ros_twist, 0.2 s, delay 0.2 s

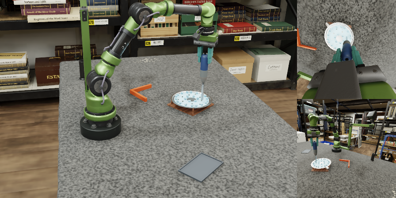R 483 118 1000, 5 4 -100, 79 -61 1, 34. Camera -90 -1337 1534, 19 88 -43, 98 -21 1

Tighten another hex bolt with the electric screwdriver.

twist: {linear: {x: 0.000, y: 0.000, z: 0.000}, angular: {x: 0.00, y: 0.00, z: 0.00}}
gripper: {position: 0.000}
